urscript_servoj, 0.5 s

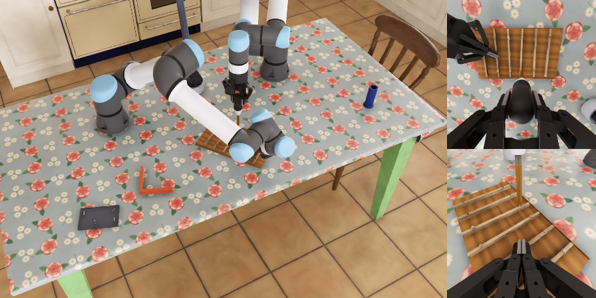R joints 30 55 56 63 70 18, 489 72 802, -77 -4 -64, -6 100 0, 0. L joints 33 -2 114 113 91 -19, 368 61 961, 2 -1 -100, -79 -62 -1, 36. Camera 1603 -565 2151, -62 28 -73, 42 91 -1
servoj([0.5166, 0.9594, 0.9740, 1.1066, 1.2243, 0.3106]) # right
rq_move(255) # right
servoj([0.5790, -0.0286, 1.9883, 1.9769, 1.5802, -0.3254]) # left
rq_move(149) # left

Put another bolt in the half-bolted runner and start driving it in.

servoj([0.5171, 0.9602, 0.9843, 1.1241, 1.2247, 0.3105]) # right
servoj([0.5790, -0.0223, 1.9976, 1.9919, 1.5794, -0.3252]) # left
rq_move(176) # left
